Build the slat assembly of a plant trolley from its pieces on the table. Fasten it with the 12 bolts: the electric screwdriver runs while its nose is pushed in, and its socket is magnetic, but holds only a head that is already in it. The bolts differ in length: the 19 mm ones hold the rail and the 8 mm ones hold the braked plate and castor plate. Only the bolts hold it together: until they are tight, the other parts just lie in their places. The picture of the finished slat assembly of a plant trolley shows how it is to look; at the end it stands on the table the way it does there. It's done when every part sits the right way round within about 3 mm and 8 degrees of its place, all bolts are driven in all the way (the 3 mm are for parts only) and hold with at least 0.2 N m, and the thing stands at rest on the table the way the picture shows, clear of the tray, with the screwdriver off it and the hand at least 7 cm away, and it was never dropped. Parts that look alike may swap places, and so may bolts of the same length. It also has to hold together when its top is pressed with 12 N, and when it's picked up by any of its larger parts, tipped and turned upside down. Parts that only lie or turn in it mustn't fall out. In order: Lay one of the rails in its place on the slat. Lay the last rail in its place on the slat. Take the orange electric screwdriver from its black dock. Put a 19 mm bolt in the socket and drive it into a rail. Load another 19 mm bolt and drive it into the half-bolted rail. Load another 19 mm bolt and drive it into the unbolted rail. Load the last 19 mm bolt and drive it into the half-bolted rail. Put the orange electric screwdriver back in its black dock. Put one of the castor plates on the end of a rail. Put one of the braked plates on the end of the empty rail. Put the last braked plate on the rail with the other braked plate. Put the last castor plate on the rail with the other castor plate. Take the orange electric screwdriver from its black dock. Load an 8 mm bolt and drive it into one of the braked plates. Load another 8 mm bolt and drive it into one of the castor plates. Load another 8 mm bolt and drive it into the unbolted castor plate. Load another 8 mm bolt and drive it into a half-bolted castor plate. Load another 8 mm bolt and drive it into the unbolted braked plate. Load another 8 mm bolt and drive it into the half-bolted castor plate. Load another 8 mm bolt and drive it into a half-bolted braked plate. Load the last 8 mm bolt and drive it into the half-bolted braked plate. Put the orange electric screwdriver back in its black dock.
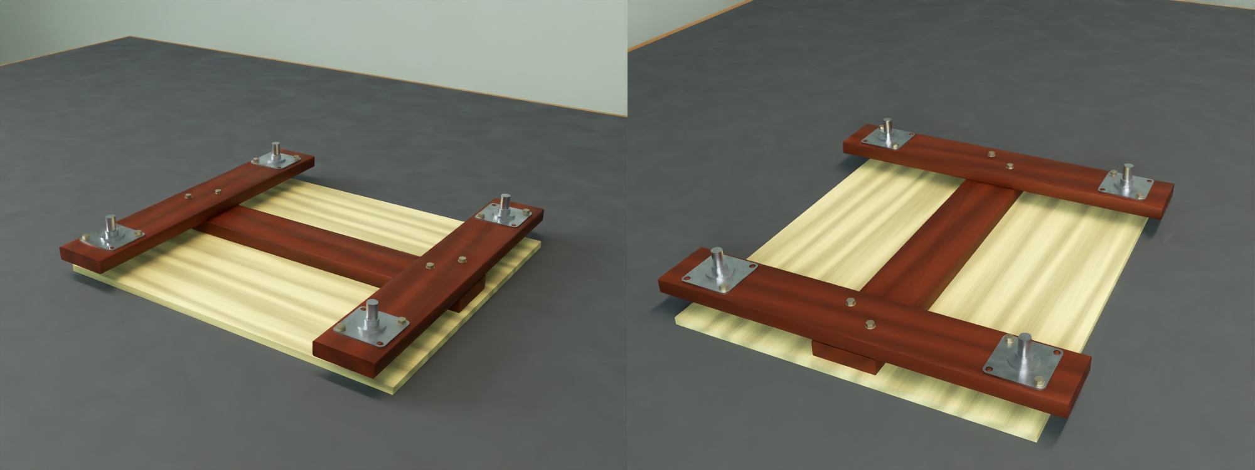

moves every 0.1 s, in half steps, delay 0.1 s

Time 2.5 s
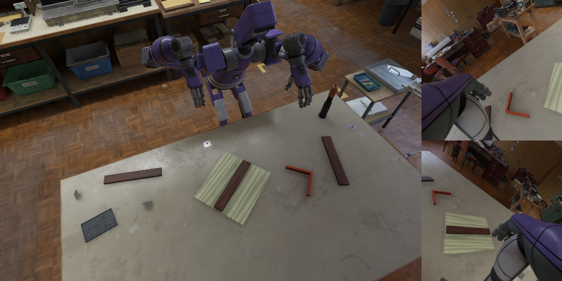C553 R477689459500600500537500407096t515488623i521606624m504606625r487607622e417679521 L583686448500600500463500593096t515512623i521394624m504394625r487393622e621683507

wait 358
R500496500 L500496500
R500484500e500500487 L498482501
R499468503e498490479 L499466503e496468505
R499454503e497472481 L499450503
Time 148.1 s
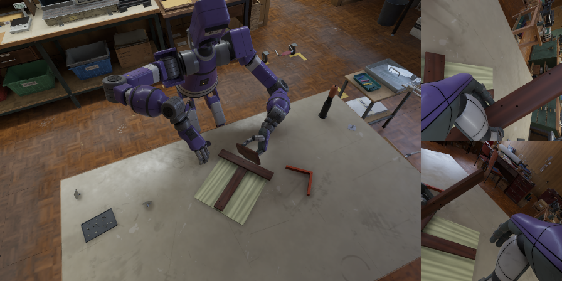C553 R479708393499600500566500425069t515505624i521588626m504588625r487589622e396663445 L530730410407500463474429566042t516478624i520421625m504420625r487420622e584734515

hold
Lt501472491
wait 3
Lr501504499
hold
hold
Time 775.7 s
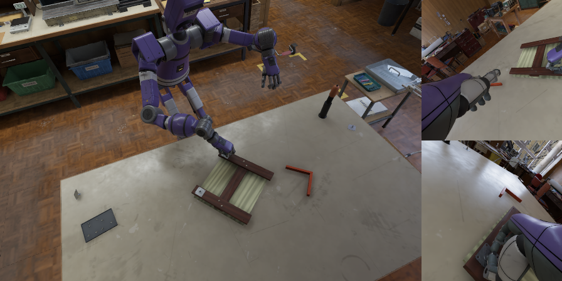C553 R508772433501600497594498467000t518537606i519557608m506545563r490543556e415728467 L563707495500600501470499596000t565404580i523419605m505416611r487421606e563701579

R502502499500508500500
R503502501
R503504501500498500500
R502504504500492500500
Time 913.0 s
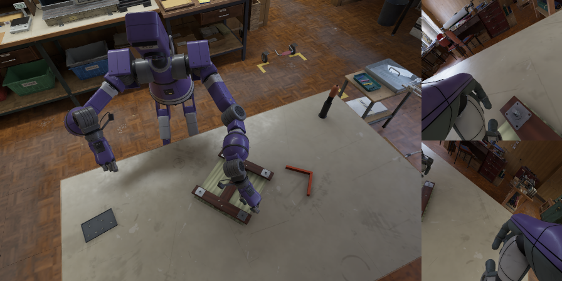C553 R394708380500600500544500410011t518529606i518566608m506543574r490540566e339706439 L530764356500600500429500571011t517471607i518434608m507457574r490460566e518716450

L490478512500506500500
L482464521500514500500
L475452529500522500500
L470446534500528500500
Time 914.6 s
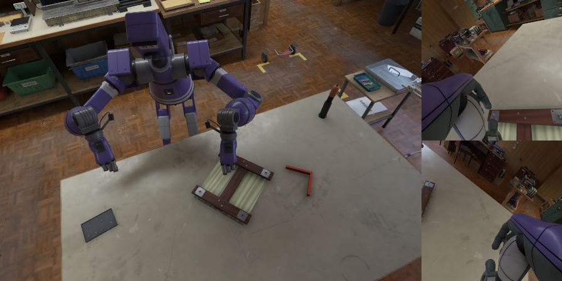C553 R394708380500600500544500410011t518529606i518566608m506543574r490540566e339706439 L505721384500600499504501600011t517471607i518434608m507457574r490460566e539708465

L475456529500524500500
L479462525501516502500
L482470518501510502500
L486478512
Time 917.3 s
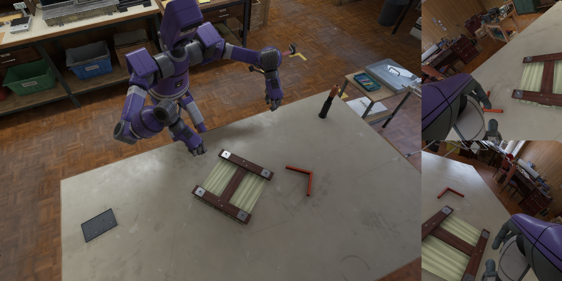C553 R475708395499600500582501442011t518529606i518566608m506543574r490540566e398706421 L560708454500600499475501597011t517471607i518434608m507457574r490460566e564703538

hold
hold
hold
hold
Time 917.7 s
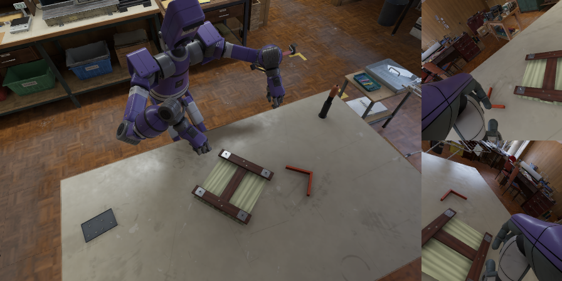C553 R480708396500600500583500444011t518529606i518566608m506543574r490540566e402706420 L563708458500600499472501596011t517471607i518434608m507457574r490460566e564703543

hold
hold
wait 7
Lt502499500i500499500
Lt520490503i501496499m499498507r500500503
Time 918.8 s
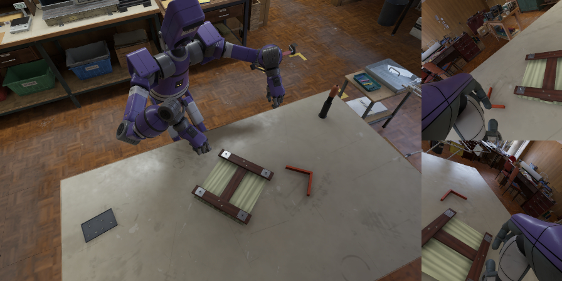C553 R480708396500600500583500444011t518529606i518566608m506543574r490540566e402706420 L563708458500600499472501596011t517471607i518434608m507457574r490460566e564703543

Lt540473498i502491498m498490520r499497512
Lt546456486i503491497m498477529r498485527
Lt530446472i504490498m499468527r497468534
Lt507456473i503493499m498471517r498467526
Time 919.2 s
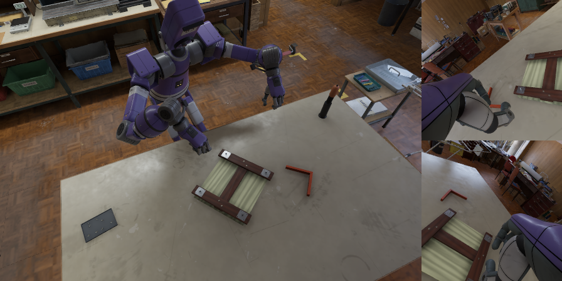C553 R480708396500600500583500444011t518529606i518566608m506543574r490540566e402706420 L563708458500600499472501596001t547456609i519428607m506452588r489459574e564703543

Lt498475482m501482507r499479512
Lt496490493i501498500m500490502r500489503
Lt498496498r500495501
hold
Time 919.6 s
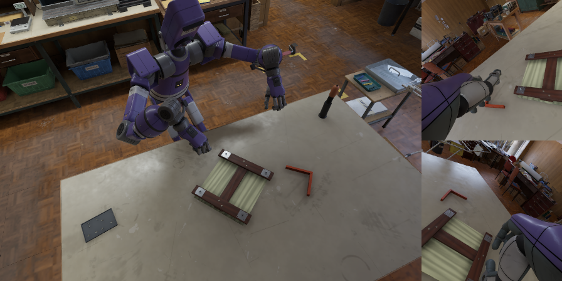C553 R480708396500600500583500444011t518529606i518566608m506543574r490540566e402706420 L563708458500600499472501596000t566406579i523420605m504418610r487425605e564702543

hold
hold
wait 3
L503500501
L509502504503500496500
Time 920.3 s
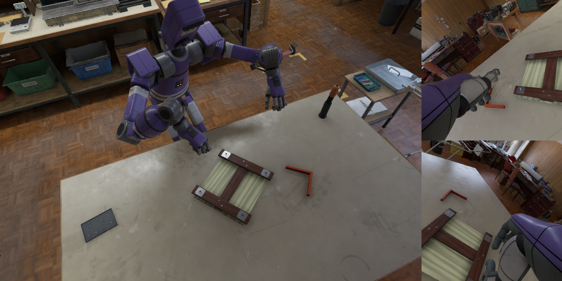C553 R480708396500600500583500444011t518529606i518566608m506543574r490540566e402706420 L563708458500600499472501596000t564404579i523420605m504416611r487422606e564703543

L518504509504500491500
L529504516505500484500
L543506522508500477500
L558510528512498471500
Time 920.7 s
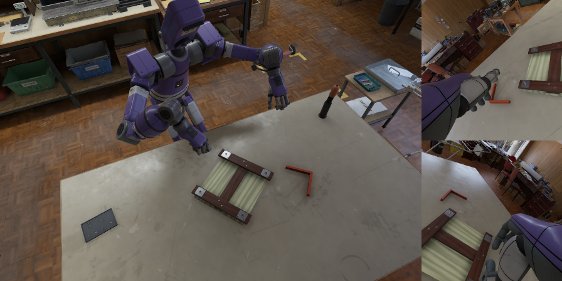C553 R480708396500600500583500444011t518529606i518566608m506543574r490540566e402706420 L568709461509600502472500596000t564404579i523420605m504416611r487422606e564702544

L570514533514498466500
L571514535514498466500
L571512535514500466500
L571512535513500464500
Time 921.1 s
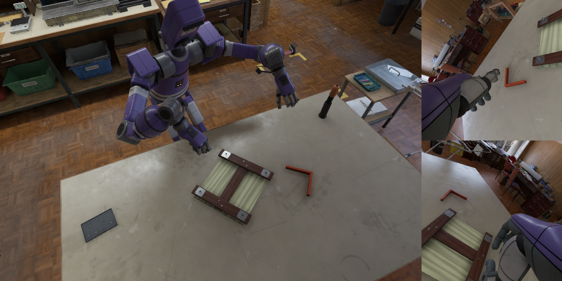C553 R480708396500600500583500444011t518529606i518566608m506543574r490540566e402706420 L584711468532594512471498596000t564404579i523420605m504416611r487422606e565700550

L569512536513498464500
L571512535514498463500
L572512534514500466500
L573514536513500464500
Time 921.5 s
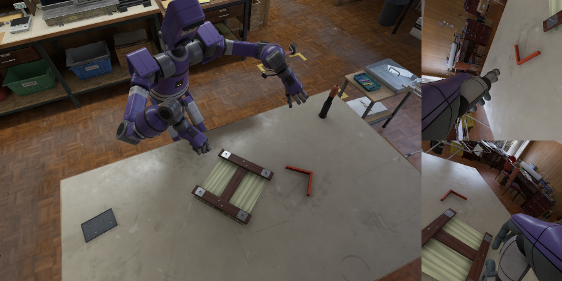C553 R480708396500600500583500444011t518529606i518566608m506543574r490540566e402706420 L600713476556580522469496595000t564404579i523420605m504416611r487422606e565700557

L572516534513498464500
L572518534514498463500
L571520533515500465500e495498530
L575524535514500466500
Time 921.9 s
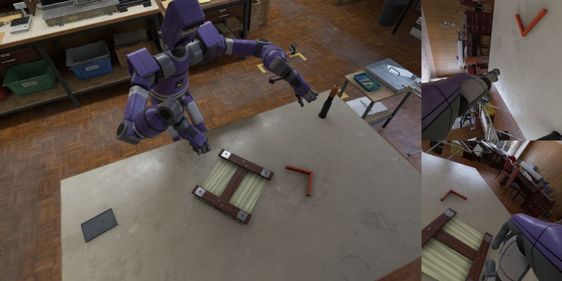C553 R480708396500600500583500444011t518529606i518566608m506543574r490540566e402706420 L614715483572563528467495594000t564404579i523420605m504416611r487422606e564700563

L573532536512500467500
L570550533511500469500
L562564528511500474500
L548570522507500483500
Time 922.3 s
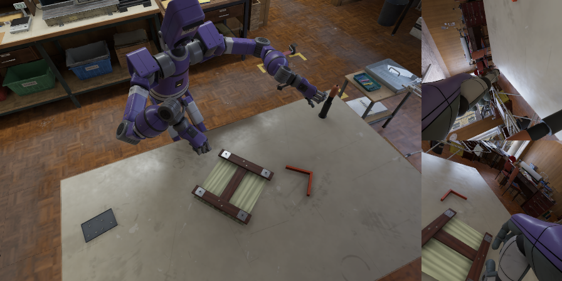C553 R480708396500600500583500444011t518529606i518566608m506543574r490540566e402706420 L630722491585541534465494594000t564404579i523420605m504416611r487422606e563702569

L533566515502500490500
L521556509
L511542503501500497500
L505528502
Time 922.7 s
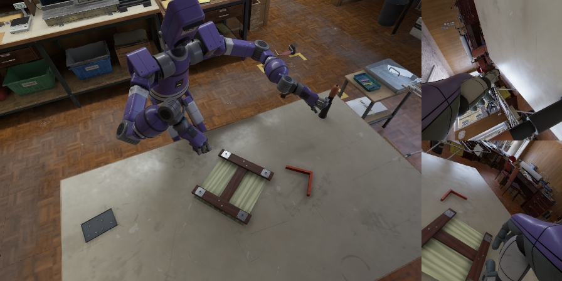C553 R480708396500600500583500444011t518529606i518566608m506543574r490540566e402706420 L639735494588532535464494593000t564404579i523420605m504416611r487422606e561707569

L503516501
L501506502
hold
hold
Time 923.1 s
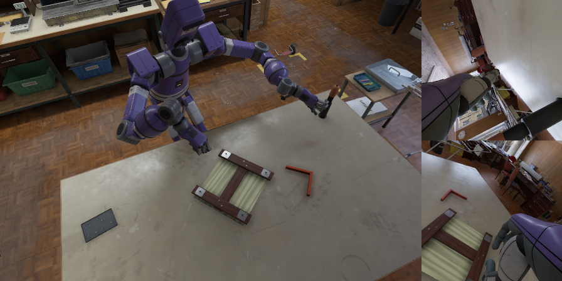C553 R480708396500600500583500444011t518529606i518566608m506543574r490540566e402705420 L639739495588531536464494593000t564404579i523420605m504416611r487422606e561709568

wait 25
L504500500
L514502504
L527504508
L543506513
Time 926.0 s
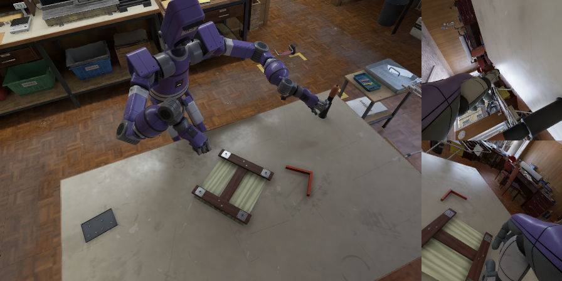C553 R480708396500600500583500444011t518529606i518566608m506543574r490540566e402705420 L640739495588532536464494593000t564404579i523420605m504416611r487422606e561709568

L552508518e504494491
L557506522
L552504527
L545504530
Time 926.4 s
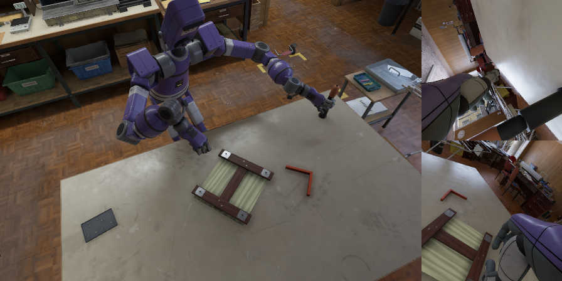C553 R480708396500600500583500444011t518529606i518566608m506543574r490540566e402706420 L649741498588532536464494593000t564404579i523420605m504416611r487422606e562708566

L538504534
L534500534
L527498531
L518498526
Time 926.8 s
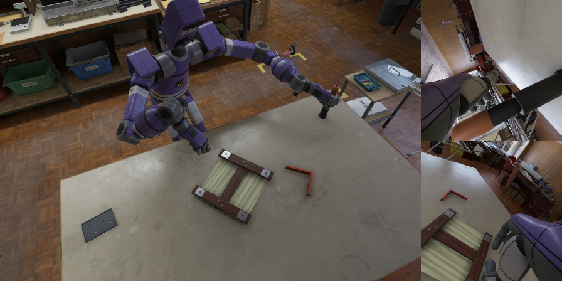C553 R480708396500600500583500444011t518529606i518566608m506543574r490540566e402706420 L660741505588532536464494593000t564404579i523420605m504416611r487422606e562707566

L511500521
L504502520499500503500
L500502518
L499500519500500500500
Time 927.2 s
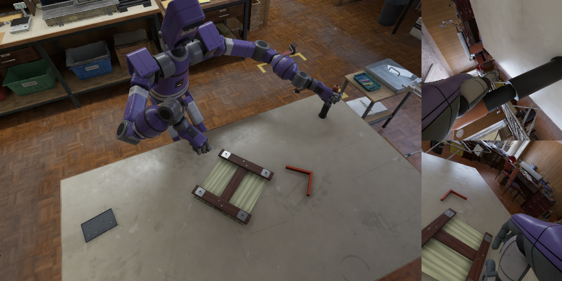C553 R480708396500600500583500444011t518529606i518566608m506543574r490540566e402706420 L663741510588532536464494593000t564404579i523420605m504416611r487422606e562706568

L499500516
L500500513
L498500510
L498500510
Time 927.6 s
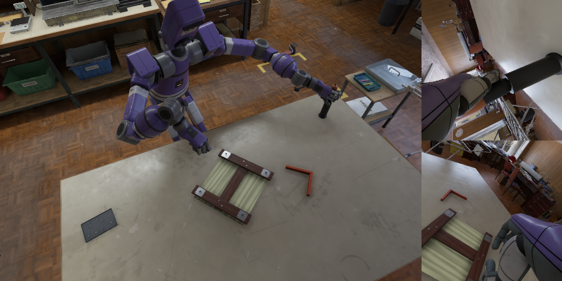C553 R480708396500600500583500444011t518529606i518566608m506543574r490540566e402706420 L662741514588532535464494593000t564404579i523419605m504416611r487422606e561705571

L499500507
hold
Li500501499
Li500506495m500506496r500506495
Lt499500500i500507495m500507495r500507495
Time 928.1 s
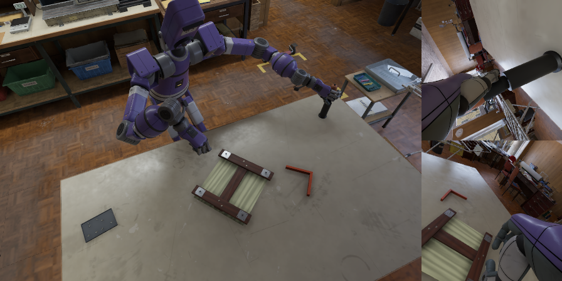C553 R480708396500600500583500444011t518529606i518566608m506543574r490540566e402706420 L662741515588532536464494593000t564404579i523419605m504416611r487421606e561705572

Lt498500500m500507496r500506496
Lt497499500i500506497m500506497r500505497
Lt495498500i500506497m500506497r500505497
L499500503t494497499i500506497m501506497r500505497
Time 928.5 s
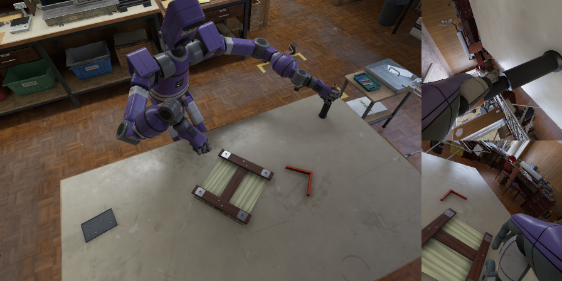C553 R480708396500600500583500444011t518529606i518566608m506543574r490540566e402706420 L663741515588532536464494593000t563403579i523423602m504424605r487428600e561705572

L501500502501502502500i500507497m501506496r501505497
L502500499i500507496m500506496r501505496
L502500499502502504500i500507496m500506495r501506496
L503500501t498500500i499507496m500506495r500505496
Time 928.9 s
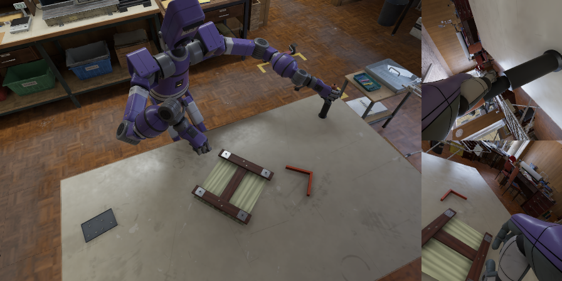C553 R480708396500600500583500444011t518529606i518566608m506543574r490540566e402706420 L663741515588532536464493593000t558401578i523427601m505432601r488435596e561705571

L503500501502502504500i499506496r500504497
L502500499t501501501m500504496r500503497
L502498499501502502500t505502501i500505497m500504496r500503497
L502498499501502502500t508503502r500503497
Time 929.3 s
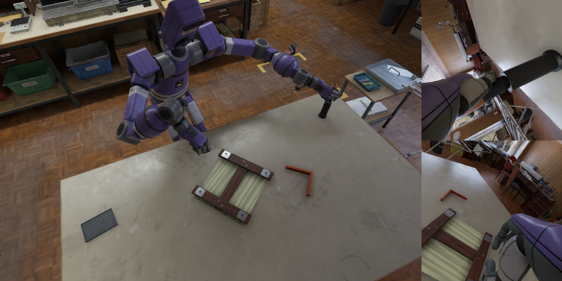C553 R480708396500600500583500444011t518529606i518566608m506543574r490540566e402706420 L664742514587533536465491593000t556401578i522432599m505438596r488440592e562705570

L504498498502500504500t507503502i500504497m500503496r500503497
L504498498i500504497m500503496r500503497
L504498498501502502500i500504497m500503496r500503497
L504498498501502502500i500504497m500503496r500502497
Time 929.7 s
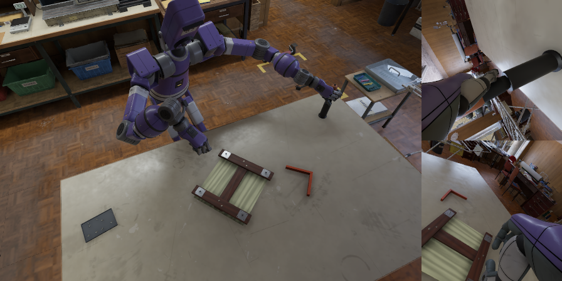C553 R480708396500600500583500444011t518529606i518566608m506543574r490540566e402706420 L664742514586534537465489593000t563402579i522436598m505442594r488443589e562705569

L504498498t501502501i500504497m500503496r500502497
L504498498501500502500i500504497m500503496r500502497
Li500504497m500503496r500502497
L501498502i500504496m500503496r500502497
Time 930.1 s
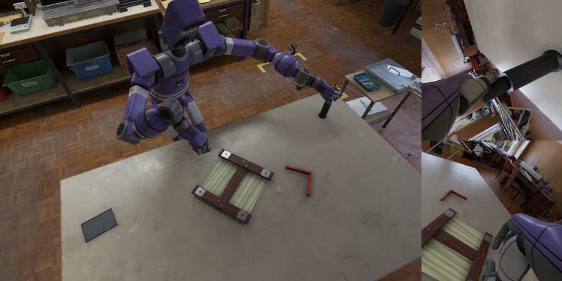C553 R480708396500600500583500444011t518529606i518566608m506543574r490540566e402706420 L665742513586535536466488593000t562402578i522439596m505445592r488446587e563704568

Li500504496m500503496r500502497
Lm500503496r500502497
Li500504496m500503496r500502497
Lm500503495r500502497
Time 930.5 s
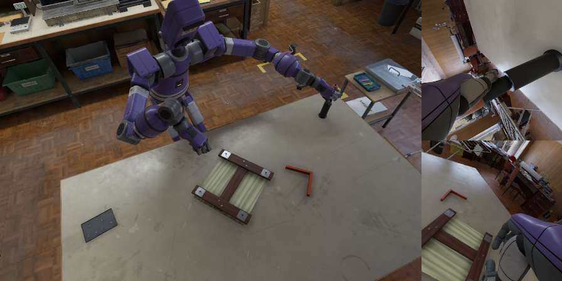C553 R480708396500600500583500444011t518529606i518566608m506543574r490540566e402706420 L665741513586535536466488593000t562402578i522442595m505449590r488448585e563704567

Li500504496r500502497
Lm500502495r500502497
Li499503496m500502495r500502496
Li499503496m500502495
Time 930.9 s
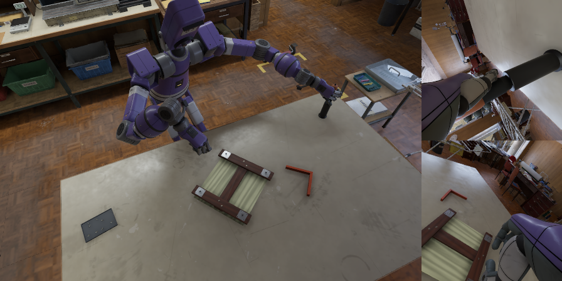C553 R480708396500600500583500444011t518529606i518566608m506543574r490540566e402706420 L665741513586535536466488593000t562402578i523445594m505451589r488451584e563704567

Li499503496m500502495r500502496
Li500503496m500502495
Li500503496m500502495r500502496
Li500503496m500502495
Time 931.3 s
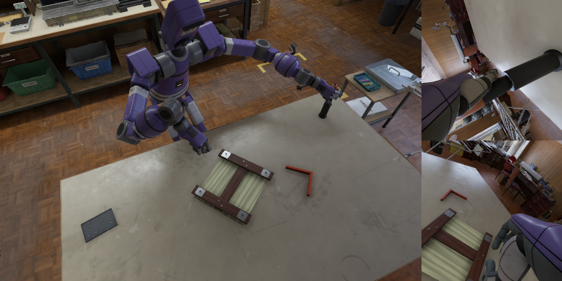C553 R480708396500600500583500444011t518529606i518566608m506543574r490540566e402706420 L665741513586535536466488593000t562402578i521447592m505453587r488453583e563704567

L498498501i500503496m500502495
L499496498m500502495r500501496
L499496498i500503496m500502495r500501496
L501496497i500503496r500501496
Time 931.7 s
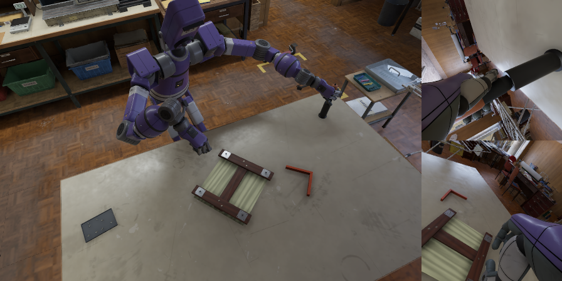C553 R480708396500600500583500444011t518529606i518566608m506543574r490540566e402706420 L666741513586535536465488593000t562402578i522449592m505455586r488454582e563704567

L503496494i500503496m500502495r500501496
L504492491i500503496r500501496
L504490491i500503496m500502495r500501496
L503490494i500503496m500502495r500501496
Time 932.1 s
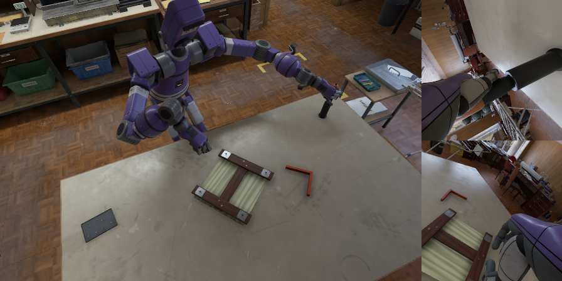C553 R480708396500600500583500444011t518529606i518566608m506543574r490540566e402706420 L666740512586535536466488593000t563403578i522451590m505457585r489456581e563704566

L503484496i500503496m500501494r500501496
L503478496i500503496m500501494r500501495
L504474498498500501500i500503496m500501494
L504476498i500503496m500501494r500501495
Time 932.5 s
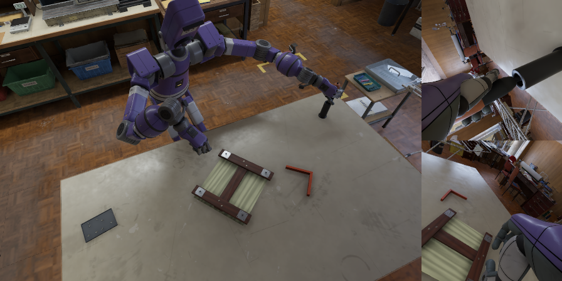C553 R480708396500600500583500444011t518529606i518566608m506543574r490540566e402706420 L667738511586535536466488593000t564403579i522453589m505459583r489458580e563703565

L503476496i500503495m500501494
L503474496m500501494r500501495
L501464497
L500452500i500502495m500501494r500501495
